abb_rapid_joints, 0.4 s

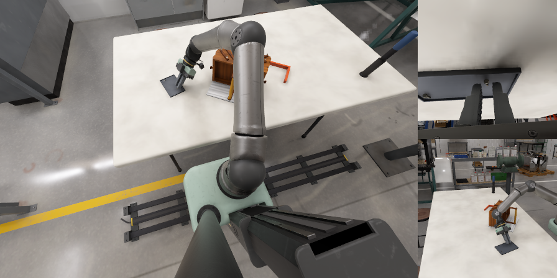R joints 20 58 33 76 13 66 -114, 617 133 24, -24 62 -74, -93 -36 1, 13. Torso joints 397. Base. Camera -11 134 624, 39 -11 -91, -28 -96 0
MoveAbsJ [19.6,57.6,33.2,75.8,13.0,66.3,-114.3], vmax, fine, tool0;
g_MoveTo 13.0;
Set_torso [396.7];
Set_base [0.0,0.0,0.0];

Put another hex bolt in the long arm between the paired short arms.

MoveAbsJ [19.6,58.0,33.1,75.8,12.9,66.0,-114.5], vmax, fine, tool0;
Set_base [0.0,-0.2,0.0];
